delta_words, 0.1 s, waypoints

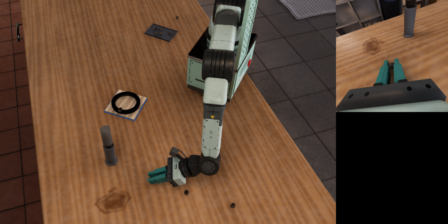R -51 1144 694, -88 48 1, 1 0 100, 15. Camera 1928, 0 75 66, 100 0 0

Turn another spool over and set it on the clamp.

R up 10 away 5 ccw 1 close 5
